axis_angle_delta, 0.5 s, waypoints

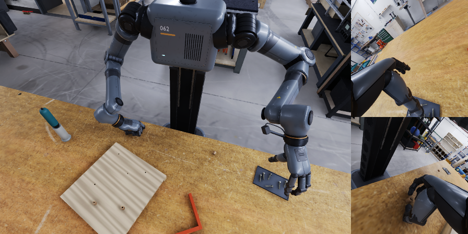R 307 -196 761, 0 0 -100, -36 93 0, 13, tips 17 26 108, 26 66 109, 6 44 75, -13 40 67. L 456 446 951, 0 0 -100, -90 -43 0, 96, tips 17 13 122, 29 -106 123, 6 -107 125, -18 -107 121. Base. Camera 780 136 1542, -63 -15 -76, -25 97 2

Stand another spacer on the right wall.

right position: 0.0 0.0 0.0; rotation: -0.59 -0.64 -0.50 0.1; gripper: 0.6; thumb: 0.0 0.3 -0.1; index: 0.0 -0.7 -0.1; middle: 0.0 0.0 0.0; ring: 0.0 0.0 0.0
left position: 0.0 0.0 0.0
base: 0.0 0.0 0.0
